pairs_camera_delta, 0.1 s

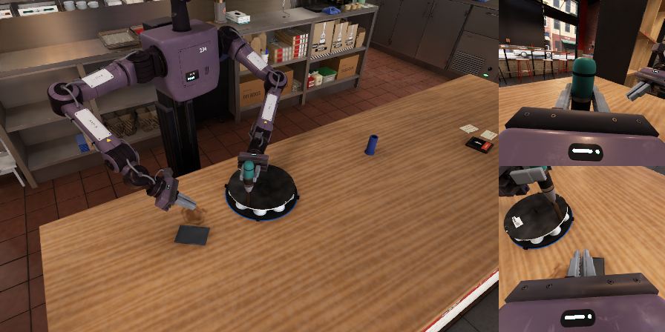R -198 134 1070, 76 47 44, 3 66 -75, 5. L -4 39 1092, -19 58 -79, -98 -12 14, 36. Base. Camera 928, 0 -77 -64

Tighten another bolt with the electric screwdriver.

R: position x=+0 y=+0 z=+0 grip=+3 | L: position x=+0 y=+4 z=+3 rotation rx=+0.1 ry=+0.0 rz=+0.0 grip=-35
